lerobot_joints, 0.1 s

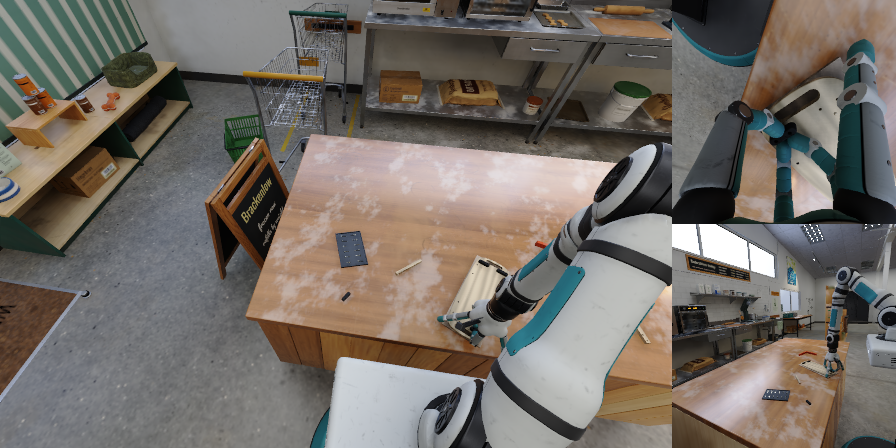R joints 29 42 131 0 7 0, 370 -172 17, 0 0 -100, 88 -48 0, 9, tips 0 -13 133, 100 -32 140, 7 10 133, -8 10 133, -89 -29 145. Torso joints 720. Base. Camera 17 197 900, 61 9 -78, 15 -99 0
{"j1.pos": 29.0, "j2.pos": 41.5, "j3.pos": 131.1, "j4.pos": -0.2, "j5.pos": 7.5, "j6.pos": -0.3, "grip.pos": 6, "thumb_x.pos": 0.0, "thumb_y.pos": -13.4, "thumb_z.pos": 132.5, "index_x.pos": 99.7, "index_y.pos": -32.1, "index_z.pos": 140.2, "middle_x.pos": 7.4, "middle_y.pos": 9.7, "middle_z.pos": 132.7, "ring_x.pos": -7.6, "ring_y.pos": 10.1, "ring_z.pos": 132.5, "little_x.pos": -89.5, "little_y.pos": -29.0, "little_z.pos": 145.1, "t1.pos": 720.0, "forward.pos": 0.0, "left.pos": 0.0, "turn_left.pos": 0.0}

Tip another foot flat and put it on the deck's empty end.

{"j1.pos": 28.9, "j2.pos": 41.5, "j3.pos": 131.1, "j4.pos": -0.2, "j5.pos": 7.4, "j6.pos": -0.2, "grip.pos": 0, "thumb_x.pos": 0.0, "thumb_y.pos": -9.2, "thumb_z.pos": 129.9, "index_x.pos": 99.9, "index_y.pos": -32.4, "index_z.pos": 140.2, "middle_x.pos": 7.3, "middle_y.pos": 4.9, "middle_z.pos": 129.8, "ring_x.pos": -7.5, "ring_y.pos": 7.8, "ring_z.pos": 131.4, "little_x.pos": -89.2, "little_y.pos": -28.8, "little_z.pos": 145.2, "t1.pos": 720.0, "forward.pos": 0.0, "left.pos": 0.1, "turn_left.pos": 0.0}
